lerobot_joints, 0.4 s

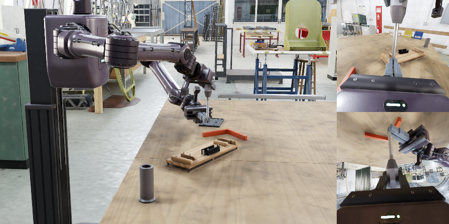R joints 88 46 -94 110 -27 -5 88, 549 36 985, 41 74 -53, -87 48 0, 29. L joints 59 50 -103 91 21 26 -115, 541 38 849, 39 -92 -10, -92 -39 0, 2. Torso joints 673. Base. Camera 560 -1653 1265, -10 97 -22, 99 10 0
{"right_j1.pos": 87.6, "right_j2.pos": 45.8, "right_j3.pos": -94.1, "right_j4.pos": 110.5, "right_j5.pos": -26.8, "right_j6.pos": -5.0, "right_j7.pos": 88.5, "right_grip.pos": 27, "left_j1.pos": 59.2, "left_j2.pos": 50.3, "left_j3.pos": -103.3, "left_j4.pos": 91.2, "left_j5.pos": 20.9, "left_j6.pos": 26.4, "left_j7.pos": -115.5, "left_grip.pos": 2, "t1.pos": 672.7, "forward.pos": 0.0, "left.pos": 0.0, "turn_left.pos": 0.0}

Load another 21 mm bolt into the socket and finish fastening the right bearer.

{"right_j1.pos": 85.3, "right_j2.pos": 44.3, "right_j3.pos": -93.0, "right_j4.pos": 114.8, "right_j5.pos": -27.9, "right_j6.pos": -21.5, "right_j7.pos": 96.6, "right_grip.pos": 0, "left_j1.pos": 53.4, "left_j2.pos": 51.2, "left_j3.pos": -101.9, "left_j4.pos": 97.5, "left_j5.pos": 27.4, "left_j6.pos": 11.3, "left_j7.pos": -118.7, "left_grip.pos": 0, "t1.pos": 681.0, "forward.pos": 0.0, "left.pos": 0.0, "turn_left.pos": 0.0}
